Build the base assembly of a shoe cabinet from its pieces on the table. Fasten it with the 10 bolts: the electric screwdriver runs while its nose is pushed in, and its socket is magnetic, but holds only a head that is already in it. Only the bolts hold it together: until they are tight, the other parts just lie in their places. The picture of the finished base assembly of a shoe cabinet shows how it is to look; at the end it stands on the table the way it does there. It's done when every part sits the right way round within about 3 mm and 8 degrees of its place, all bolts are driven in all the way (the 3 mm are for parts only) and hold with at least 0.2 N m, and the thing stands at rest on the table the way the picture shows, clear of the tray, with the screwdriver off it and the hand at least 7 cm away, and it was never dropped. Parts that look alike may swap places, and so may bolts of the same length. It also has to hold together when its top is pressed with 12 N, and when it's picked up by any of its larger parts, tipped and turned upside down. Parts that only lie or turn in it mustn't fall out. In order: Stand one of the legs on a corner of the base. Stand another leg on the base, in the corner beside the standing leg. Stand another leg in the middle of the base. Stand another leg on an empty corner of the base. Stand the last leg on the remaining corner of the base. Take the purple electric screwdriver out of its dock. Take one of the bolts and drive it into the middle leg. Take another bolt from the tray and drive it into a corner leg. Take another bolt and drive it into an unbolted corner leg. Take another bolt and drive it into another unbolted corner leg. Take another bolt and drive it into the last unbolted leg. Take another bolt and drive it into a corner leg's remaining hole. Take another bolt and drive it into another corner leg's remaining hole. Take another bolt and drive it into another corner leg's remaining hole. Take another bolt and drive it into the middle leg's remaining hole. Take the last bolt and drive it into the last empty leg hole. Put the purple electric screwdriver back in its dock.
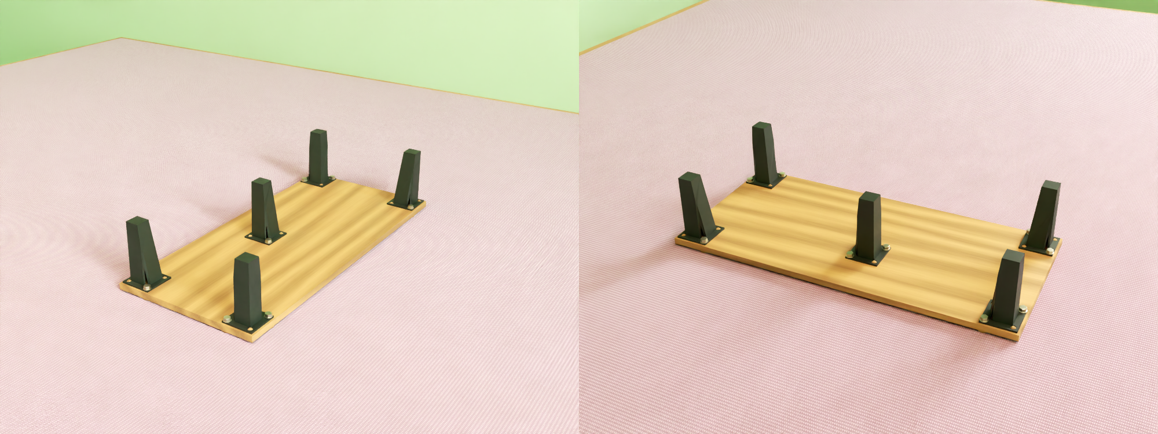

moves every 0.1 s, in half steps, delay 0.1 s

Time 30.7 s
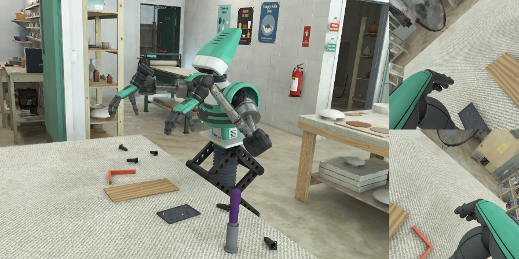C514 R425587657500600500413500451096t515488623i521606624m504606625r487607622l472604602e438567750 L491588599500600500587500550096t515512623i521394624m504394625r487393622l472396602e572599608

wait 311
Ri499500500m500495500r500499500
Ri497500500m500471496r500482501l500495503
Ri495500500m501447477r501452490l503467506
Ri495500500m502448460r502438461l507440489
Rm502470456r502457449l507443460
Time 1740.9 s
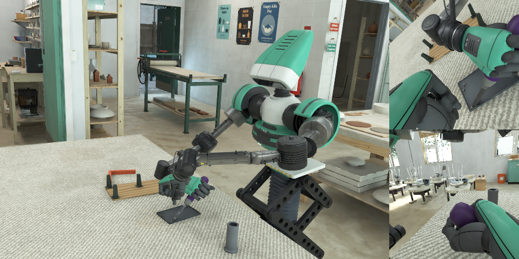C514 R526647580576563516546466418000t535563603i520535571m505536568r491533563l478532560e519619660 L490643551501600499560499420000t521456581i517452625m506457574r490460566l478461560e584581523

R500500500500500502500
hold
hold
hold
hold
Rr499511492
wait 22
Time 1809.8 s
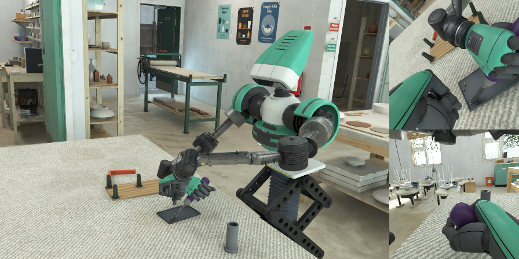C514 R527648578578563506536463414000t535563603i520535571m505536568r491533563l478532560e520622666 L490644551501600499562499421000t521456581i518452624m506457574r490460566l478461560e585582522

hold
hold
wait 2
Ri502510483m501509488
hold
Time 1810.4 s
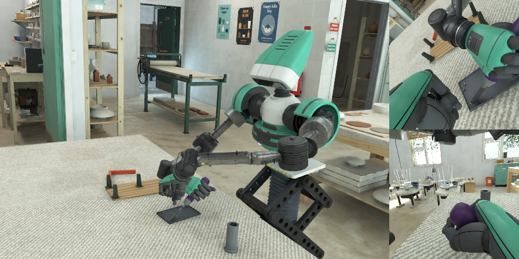C514 R527648578578563506536463414000t535563603i520535571m505536568r491533563l478532560e520622666 L490644551501600499562499421000t521456581i518452624m506457574r490460566l478461560e585582522

hold
hold
hold
hold
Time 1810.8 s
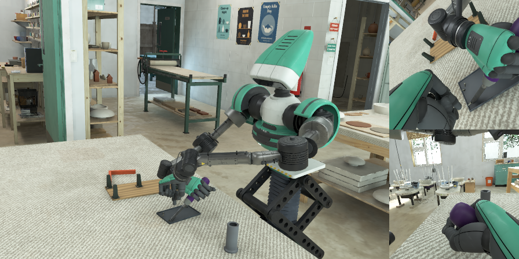C514 R527648578578563506536463414000t535563603i520535571m505536568r491533563l478532560e520622666 L490644551501600499562499421000t521456581i518452624m506457574r490460566l478461560e585582522

hold
hold
hold
hold
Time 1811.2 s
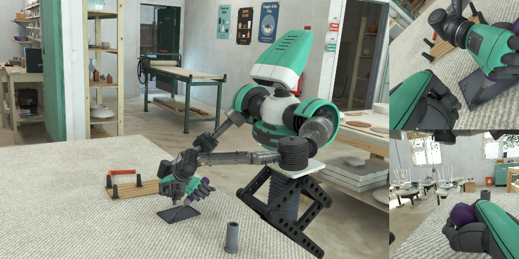C514 R527648578578563506536463414000t535563603i520535571m505536568r491533563l478532560e520622666 L490644551501600499562499421000t521456581i518452624m506457574r490460566l478461560e585582522

Rr499512492
hold
hold
hold
Rm501509489l499510489
hold
hold
hold
hold
hold
hold
hold
hold
hold
Rl500510489
hold
hold
hold
hold
Ri502510484
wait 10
Rl501510489
hold
hold
hold
hold
R502498496502504500500
R504494486502508500500l500510489
R504492486500510498500
R502490492
R498492498
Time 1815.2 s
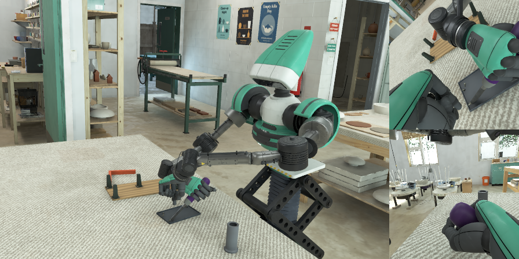C514 R527647575579562502532463413000t535563603i520535571m505536568r491533563l478532560e521623666 L490644551501600499562499421000t521456581i518452624m506457574r490460566l478461560e585582522

R496494498500500502500
Rl499510489
R498498498
hold
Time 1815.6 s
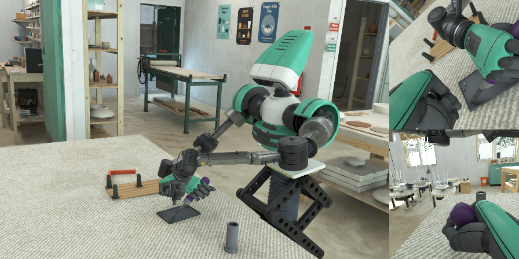C514 R527646575579562502531464412000t535563603i520535571m505536568r491533563l478532560e520622666 L490644551501600499562499421000t521456581i518452624m506457574r490460566l478461560e585582522

R500500500
R500502500
R500504500
R500504500
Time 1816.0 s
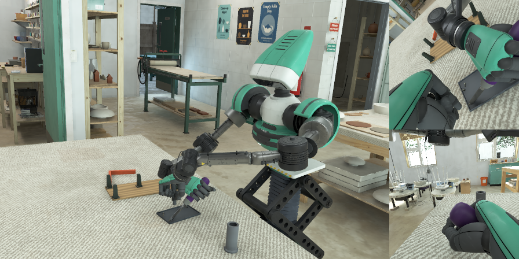C514 R526647575579562502531463412000t535563603i520535571m505536568r491533563l478532560e521622665 L490644551501600499562499421000t521456581i518452624m506457574r490460566l478461560e585582522

R500504500
R502508502498500504500
R504514504494500508500
R508518506492500510500
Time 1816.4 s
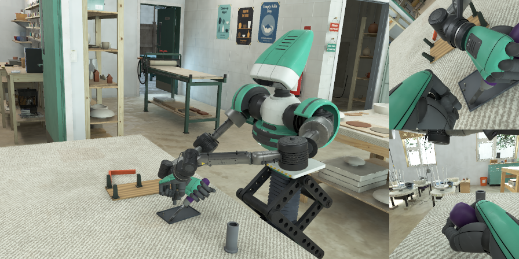C514 R527648575577563502532463413000t535563603i520535571m505536568r491533563l478532560e521622665 L490644551501600499562499421000t521456581i518452624m506457574r490460566l478461560e585582522

R508518506492500510500l500510489
R506516506494500510500
R506512504494500508500
R504508502496500506500
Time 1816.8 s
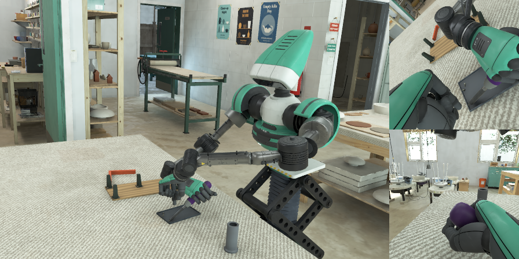C514 R528652576572569498535461415000t535563603i520535571m505536568r491533563l478532560e522624668 L490644551501600499562499421000t521456581i518452624m506457574r490460566l478461560e585582522

R500502500
R498500500500500500500
R498498498
hold
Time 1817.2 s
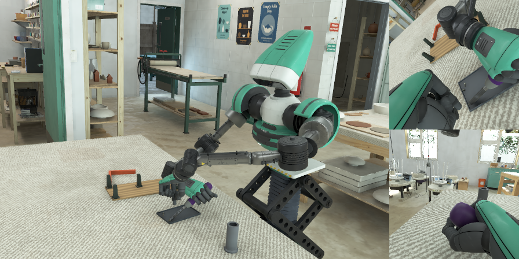C514 R528654576570571497536461415000t535563603i520535571m505536568r491533563l478532560e522625669 L490644551501600499562499421000t521456581i518452624m506457574r490460566l478461560e585582522

hold
hold
hold
Rr498511492
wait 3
Rm502509489
hold
hold
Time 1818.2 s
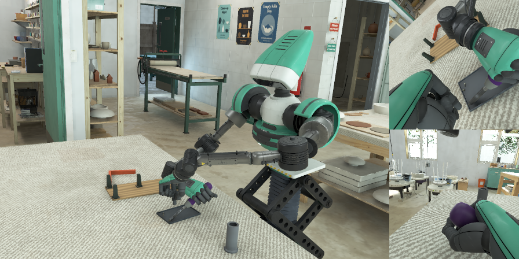C514 R528654576570571497536461415000t535563603i519535571m506536568r491533563l478532560e522625669 L490644551501600499562499421000t521456581i518452624m506457574r490460566l478461560e585582522

Ri501510483r499511492
Rm501509489
hold
R498500502504496502500
R496504506514488512500e482480489
R496504510519486515500
R496502506512490510500
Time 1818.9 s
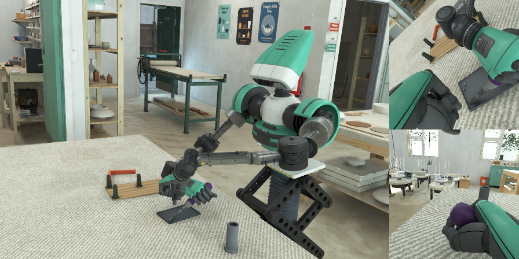C514 R528654577568573502540465415000t535563603i519535571m506536568r491533563l478532560e521623668 L490644551500600499562499421000t521456581i518452624m506457574r490460566l478461560e585582522

R500498500500498500500
R504496492486510490500
R506494488475516485500i502510483
R506492486473518483500
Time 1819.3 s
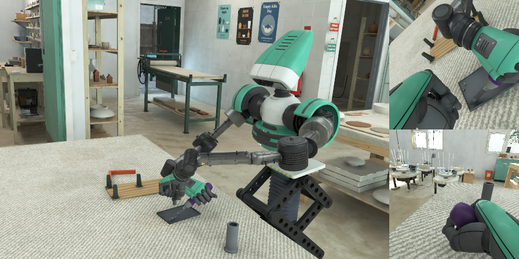C514 R528654577567574503541467415000t535563603i519535571m506536568r491533563l478532559e520623668 L490644551500600499562499421000t521456581i518452624m506457574r490460566l478461560e585582522

R504494488477516485500
R502496492486510490500r499512492
R500498500498500500500
R498502508514490510500
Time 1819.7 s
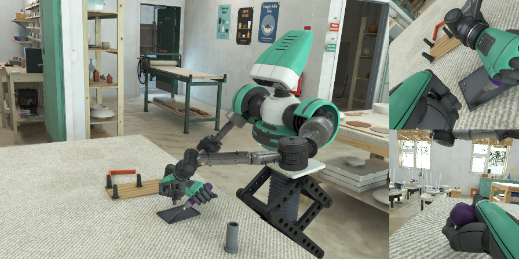C514 R529653574574566484527450418000t535563603i520535571m506536568r491533563l478532559e525628671 L490644551500600499562499421000t521456581i518452624m506457574r490460566l478461560e585582522

R498504512520486513500
R502504510512490510500
R510500510502496506500l500511489
R523496517496498510500
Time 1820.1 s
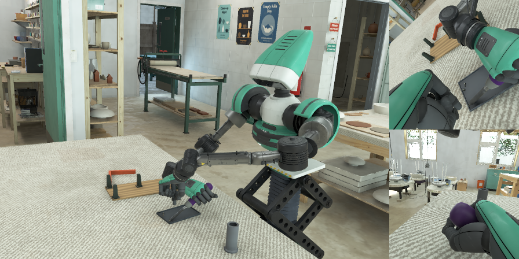C514 R529654576570572496536460416000t535563603i520535571m506536568r491533563l478532559e523626671 L490644551501600499562499421000t521456581i518452624m506457574r490460566l478461560e585582522

R531492521492500514500i502510484e504506546
R529490521490500514500
R523492515492500510500
hold
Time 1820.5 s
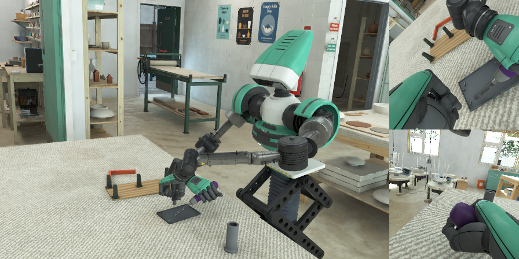C514 R534653580563577492540459418000t535563603i520535571m506536568r491533563l478532560e524627679 L490644551501600499562499421000t521456581i518452624m506457574r490460566l478461560e585582522

R502498500498500502500
R498498500
hold
hold
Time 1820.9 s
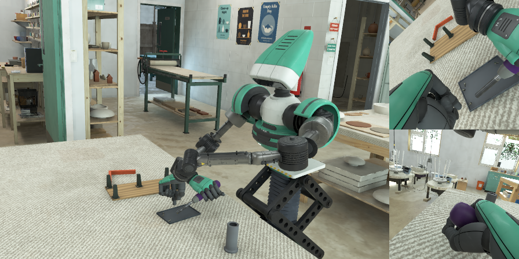C514 R535653580563578491540459418000t535563603i520535571m506536568r491533563l478532560e524627679 L490644551501600499562499421000t521456581i518452624m506457574r490460566l478461560e585582522

hold
hold
hold
hold
hold
hold
hold
hold
hold
hold
Rm500509489
hold
hold
Rm501509489
hold
hold
hold
hold
Rl499510490
hold
hold
hold
hold
Rl500510489
hold
hold
hold
Rm502509489
hold
hold
hold
hold
hold
hold
hold
Rm501509489
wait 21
Rr498511492
hold
hold
hold
Rm500509488
hold
hold
hold
Rm501509489r499511492
hold
hold
hold
hold
hold
Rm502509489
Rr499512492
hold
hold
Rl500510488
hold
Ri501510483
hold
hold
hold
hold
Rl500511489
Ri502510483
Rm501509489
hold
hold
hold
hold
hold
hold
hold
hold
hold
hold
hold
Rl500511490
hold
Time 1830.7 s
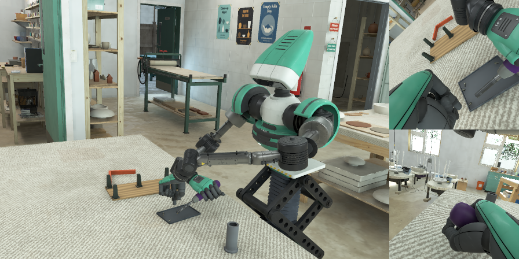C514 R535653580563578491540459418000t535563603i520535571m506536568r491533563l478532560e524627679 L490644551501600499562499421000t521456581i518452624m506457574r490460566l478461560e585582522

hold
hold
hold
hold
Ri502510484
Rr499511492
Rl499510489
hold
hold
hold
Rm500509488
hold
hold
hold
hold
Rm501509489
hold
hold
hold
hold
hold
hold
Rm502509489
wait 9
Rl500510488
hold
hold
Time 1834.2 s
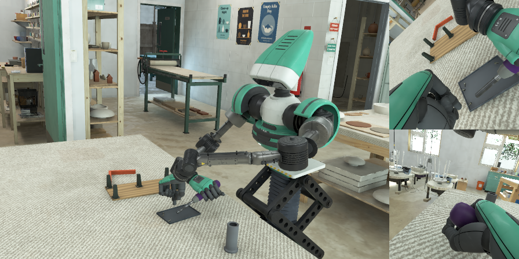C514 R535653580563578491540459418000t535563603i520535571m506536568r491533563l478532559e524627679 L490644551501600499562499421000t521456581i518452624m506457574r490460566l478461560e585582522

hold
Rm501509488
hold
hold
Rl500511489
hold
hold
hold
hold
Rm501509489
hold
hold
hold
hold
hold
Rl500511490
hold
hold
hold
hold
hold
Rl499510489
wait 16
Ri502510483
hold
hold
hold
hold
Rl500510489
hold
hold
hold
hold
hold
hold
hold
Rr498512492
hold
hold
hold
hold
hold
hold
hold
hold
hold
hold
Ri501510484r499512492
hold
hold
hold
hold
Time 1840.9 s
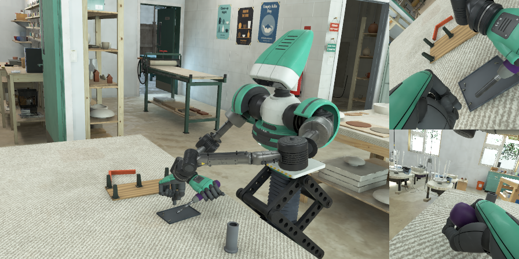C514 R535653580563578491540459418000t535563603i520535571m505536568r491533563l478532560e524627679 L490644551501600499562499421000t521456581i518452624m506457574r490460566l478461560e585582522

hold
Ri502510484
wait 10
L498504498
L496514496
L492528492
L490538488
L488544488500502500500
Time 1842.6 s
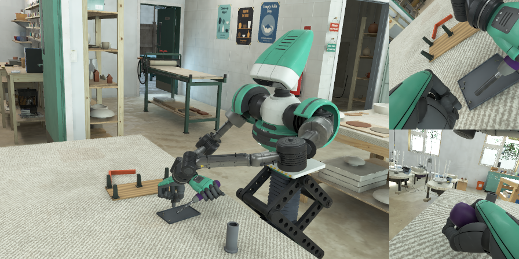C514 R535653580563578491540459418000t535563603i520535571m505536568r491533563l478532560e524627679 L489647550501600499562499421000t521456581i518452624m506457574r490460566l478461560e584583523

L486546490
L486540490500500500500
Rr499511492 L490530492e485510517
L496518494
